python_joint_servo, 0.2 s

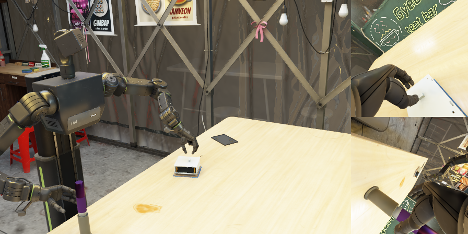R joints -39 40 28 116 -67 53 21, 375 -333 121, 92 15 -35, -20 97 -12, 70, tips 12 -2 105, 18 80 105, 3 81 105, -11 81 102, -23 81 89. L joints 47 72 -70 120 30 -67 84, 477 319 109, 4 -3 -100, -92 -39 -2, 22, tips 13 -22 104, 20 -56 106, 5 -57 105, -8 -34 55, -18 -33 50. Torso joints 728. Base. Camera 1398 -1080 837, -55 77 -31, 82 57 -5
right.servo_j([-0.685, 0.700, 0.487, 2.025, -1.168, 0.927, 0.364])
right.gripper.move(0.070)
right.move_thumb(0.012, -0.002, 0.105)
right.move_index(0.018, 0.080, 0.105)
right.move_middle(0.003, 0.081, 0.105)
right.move_ring(-0.011, 0.081, 0.102)
right.move_little(-0.023, 0.081, 0.089)
left.servo_j([0.823, 1.248, -1.222, 2.096, 0.519, -1.176, 1.466])
left.gripper.move(0.022)
left.move_thumb(0.013, -0.022, 0.104)
left.move_index(0.020, -0.056, 0.106)
left.move_middle(0.005, -0.057, 0.105)
left.move_ring(-0.008, -0.034, 0.055)
left.move_little(-0.018, -0.033, 0.050)
torso.move(0.728)
base.move(0.000, 0.000, 0.000)

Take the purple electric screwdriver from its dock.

right.servo_j([-0.566, 0.761, 0.382, 1.987, -1.204, 0.873, 0.429])
right.gripper.move(0.064)
right.move_thumb(0.013, 0.007, 0.105)
right.move_index(0.018, 0.075, 0.106)
right.move_middle(0.004, 0.078, 0.105)
right.move_ring(-0.011, 0.077, 0.102)
right.move_little(-0.023, 0.079, 0.090)
